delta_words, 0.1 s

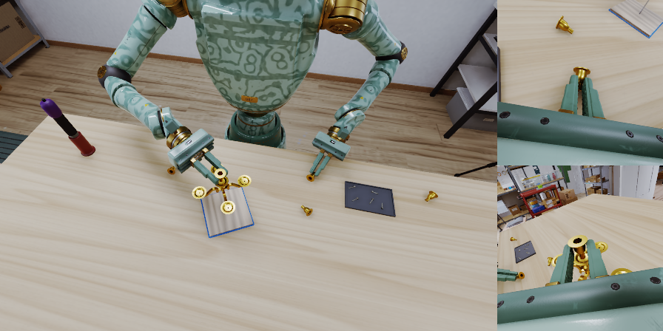R -71 496 315, 73 17 -66, -67 -1 -75, 21. L 223 668 441, -52 54 -66, -79 0 61, 8. Base. Camera 690, 0 82 57, 100 0 0

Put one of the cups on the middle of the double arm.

R right 0 close 1 L down 1 tipaway 0 close 2 B500500500
